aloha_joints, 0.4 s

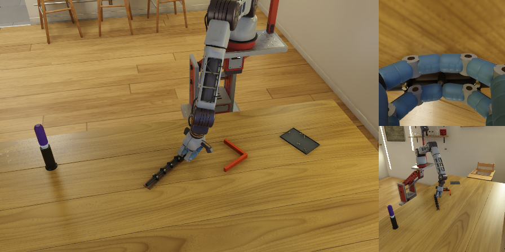R joints 30 69 79 -23 40 41, 710 -366 20, -21 -16 -96, 61 -79 0, 0, tips 18 -5 129, 18 3 129, -18 7 130, -18 -7 130. Torso joints 531. Base. Camera 1802 -615 1125, -75 17 -64, 22 98 1
[0.529, 1.212, 1.382, -0.401, 0.690, 0.707, 0.00, 0.018, -0.005, 0.129, 0.018, 0.003, 0.129, -0.018, 0.007, 0.130, -0.018, -0.007, 0.130, 0.531, 0.000, 0.000, 0.000]

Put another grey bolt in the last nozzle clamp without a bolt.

[0.528, 1.214, 1.384, -0.407, 0.683, 0.700, 0.00, 0.018, 0.007, 0.120, 0.018, -0.017, 0.112, -0.018, -0.015, 0.113, -0.018, 0.015, 0.113, 0.531, 0.000, 0.000, 0.000]
